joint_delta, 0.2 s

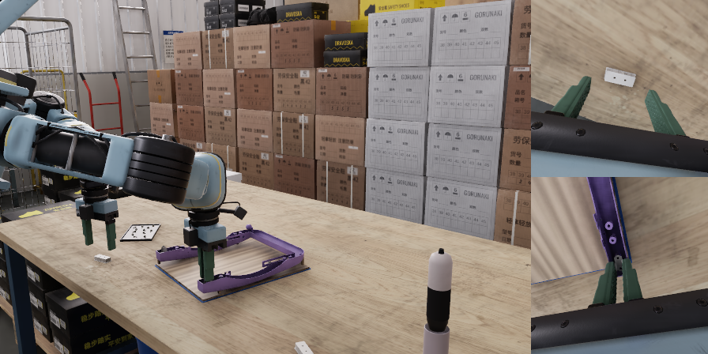R joints 96 63 -94 108 76 -74 56, 446 -339 58, 0 0 -100, -16 -99 0, 10. L joints 112 18 -116 111 79 -66 -69, 381 48 52, 0 -1 -100, 27 -96 1, 76. Torso joints 437. Base. Camera -189 -1209 514, 67 71 -22, 72 -69 -2

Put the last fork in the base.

R499498499497501499499498 L500500500500499500501500
